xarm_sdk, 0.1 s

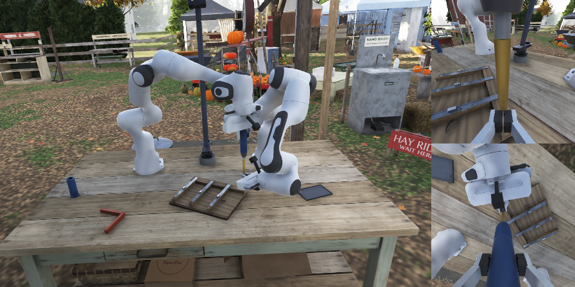R 418 189 328, 1 1 -100, 50 -87 0, 32. L 425 196 122, -75 -63 -19, -64 76 0, 2. Camera 1645 69 798, -93 -1 -38, 1 100 -5
right.set_servo_cartesian([418.0, 188.9, 327.7, -179.8, -0.5, 29.8])
right.set_gripper_position(341)
left.set_servo_cartesian([425.3, 196.2, 122.3, -179.5, -79.2, -140.4])
left.set_gripper_position(17)

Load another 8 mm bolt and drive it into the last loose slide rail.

right.set_servo_cartesian([417.9, 188.9, 322.3, -179.9, -0.6, 29.8])
right.set_gripper_position(0)
left.set_servo_cartesian([425.2, 195.8, 124.0, -179.2, -79.4, -140.7])
left.set_gripper_position(1)
